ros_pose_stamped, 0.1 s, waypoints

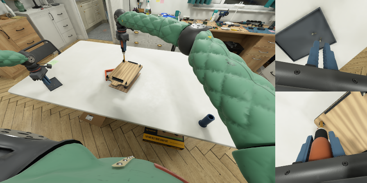R 882 331 214, 1 2 -100, -62 -78 -3, 34. L 506 834 55, -1 0 -100, -92 -39 1, 11. Camera 138 29 604, 63 15 -76, 24 -97 0
right_pose: {position: {x: 0.8823, y: 0.3311, z: 0.2137}, orientation: {x: -0.945, y: 0.328, z: -0.003, w: 0.014}}
right_gripper: {position: 0.0340}
left_pose: {position: {x: 0.5065, y: 0.8336, z: 0.0546}, orientation: {x: 0.833, y: -0.553, z: -0.003, w: 0.001}}
left_gripper: {position: 0.0106}

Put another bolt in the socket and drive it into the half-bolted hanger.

right_pose: {position: {x: 0.8813, y: 0.3318, z: 0.2064}, orientation: {x: -0.943, y: 0.332, z: -0.006, w: 0.016}}
right_gripper: {position: 0.0000}
left_pose: {position: {x: 0.5066, y: 0.8336, z: 0.0544}, orientation: {x: 0.833, y: -0.553, z: -0.003, w: 0.001}}
